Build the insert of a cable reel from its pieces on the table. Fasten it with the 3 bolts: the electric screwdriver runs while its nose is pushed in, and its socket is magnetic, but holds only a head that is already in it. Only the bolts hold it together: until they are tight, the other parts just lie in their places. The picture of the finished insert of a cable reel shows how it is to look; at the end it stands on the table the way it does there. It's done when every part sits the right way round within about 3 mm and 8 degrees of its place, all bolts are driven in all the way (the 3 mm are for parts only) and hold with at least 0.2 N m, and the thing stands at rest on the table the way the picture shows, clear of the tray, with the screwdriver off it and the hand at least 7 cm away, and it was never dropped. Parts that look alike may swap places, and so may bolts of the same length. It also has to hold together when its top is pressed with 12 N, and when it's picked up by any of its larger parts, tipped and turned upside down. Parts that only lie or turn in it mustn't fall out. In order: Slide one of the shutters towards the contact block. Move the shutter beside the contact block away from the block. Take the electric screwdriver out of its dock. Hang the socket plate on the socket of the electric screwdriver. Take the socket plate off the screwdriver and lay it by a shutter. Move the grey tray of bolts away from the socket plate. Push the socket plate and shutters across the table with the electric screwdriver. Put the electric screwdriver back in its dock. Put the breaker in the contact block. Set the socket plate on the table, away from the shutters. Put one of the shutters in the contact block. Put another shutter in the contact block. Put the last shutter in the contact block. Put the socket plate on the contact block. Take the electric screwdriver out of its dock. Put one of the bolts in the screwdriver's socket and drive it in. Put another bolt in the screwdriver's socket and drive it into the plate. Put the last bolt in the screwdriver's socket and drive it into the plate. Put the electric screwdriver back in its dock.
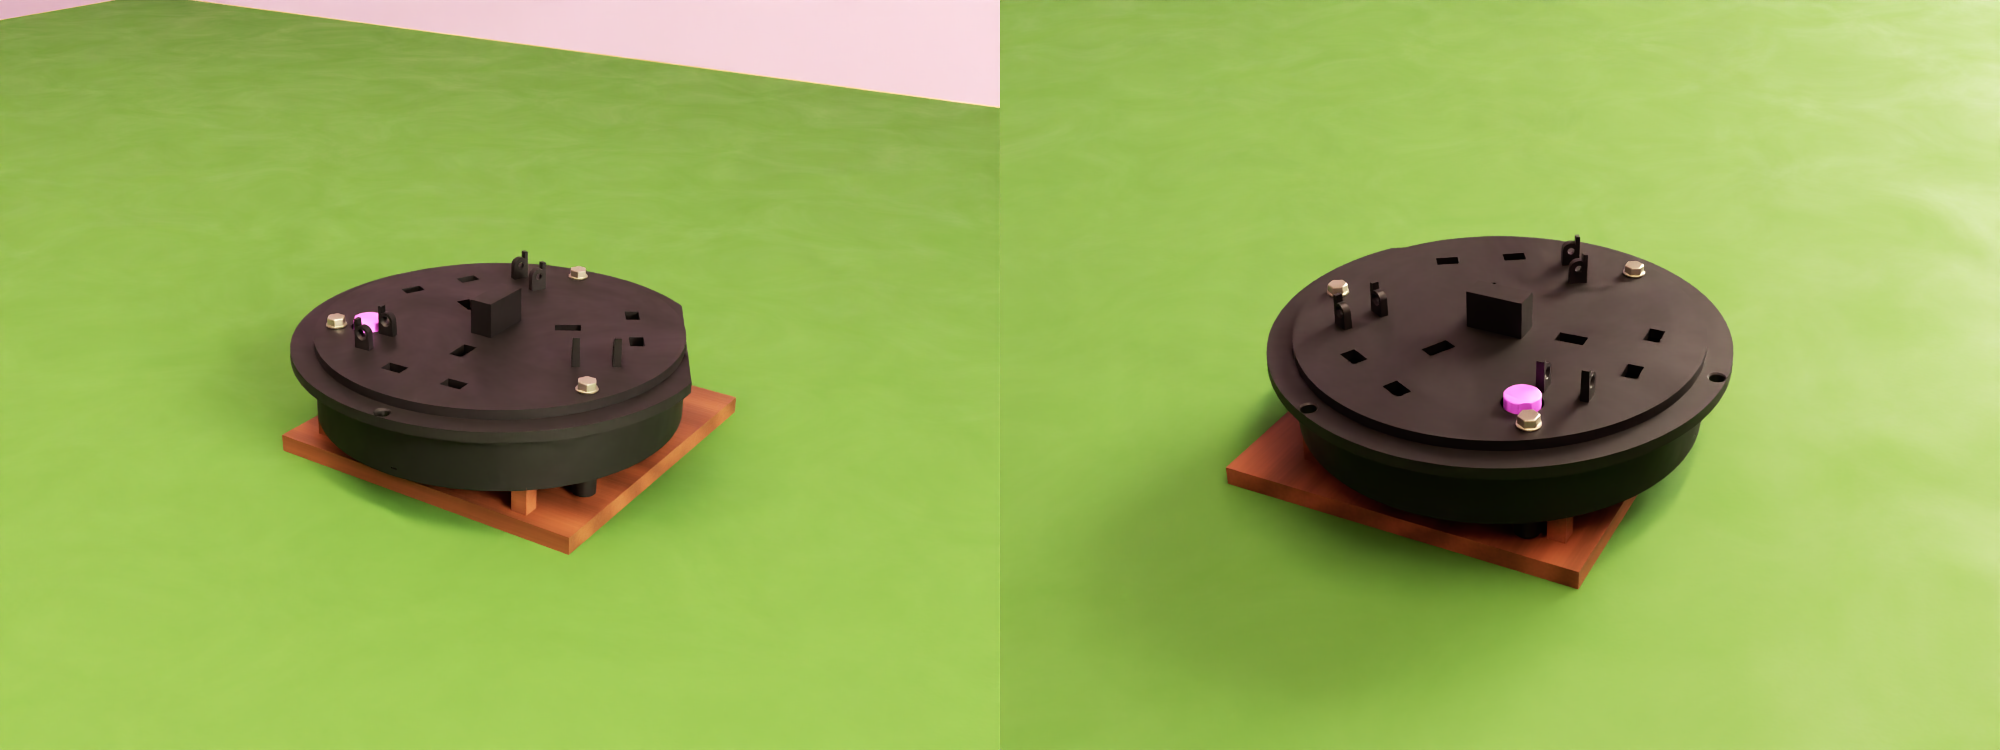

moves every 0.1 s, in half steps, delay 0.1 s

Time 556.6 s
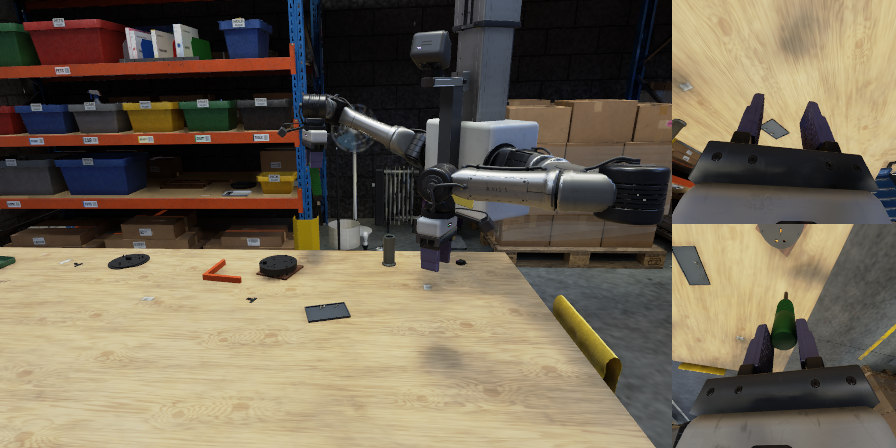C518 R479565590490599498467498594030e498527671 L550600465500600500439500421047e622551426

R467506578496514522500
R466508580496516524500e538528574
R466510582496516524500
R464510579498514524500
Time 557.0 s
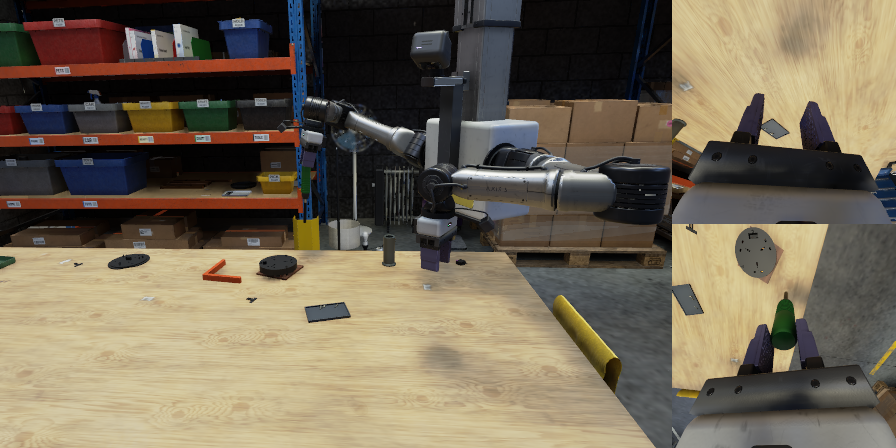C518 R472567607473596498478496598030e506533686 L550600465500600500439500421047e622551426

R464510579498514524500
R462508581496514524500
R461508583496516524500
R463508583496516524500
